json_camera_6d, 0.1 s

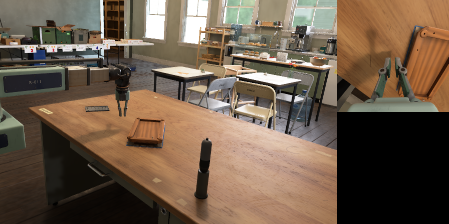R -246 6 1509, -6 91 42, 98 -2 19, 11. Base. Camera 578, 6 -95 -31
{"arm": {"position": [-0.246, 0.006, 1.509], "rotation": [-0.178, -0.418, 0.891, 0.982, -0.023, 0.185], "gripper": 0.011}, "base": [0.000, 0.000, 0.000]}

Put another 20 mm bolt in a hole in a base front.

{"arm": {"position": [-0.294, -0.002, 1.558], "rotation": [-0.163, -0.561, 0.812, 0.983, -0.024, 0.182], "gripper": 0.011}, "base": [0.000, 0.000, 0.000]}
